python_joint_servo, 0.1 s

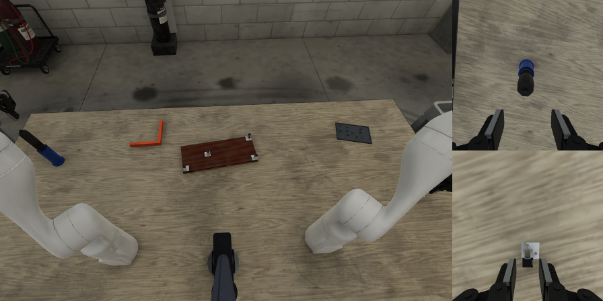R joints -51 42 32 105 -31 43 84, 200 -764 54, 0 0 -100, -29 -96 0, 25. L joints -37 26 10 77 -4 78 35, 419 667 286, 0 0 -100, 22 -98 0, 51. Camera -90 -4 813, 55 -3 -84, -5 -100 0
right.servo_j([-0.893, 0.734, 0.559, 1.824, -0.549, 0.742, 1.459])
right.gripper.move(0.025)
left.servo_j([-0.652, 0.456, 0.168, 1.338, -0.076, 1.353, 0.603])
left.gripper.move(0.051)

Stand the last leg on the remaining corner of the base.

right.servo_j([-0.900, 0.747, 0.548, 1.828, -0.558, 0.726, 1.466])
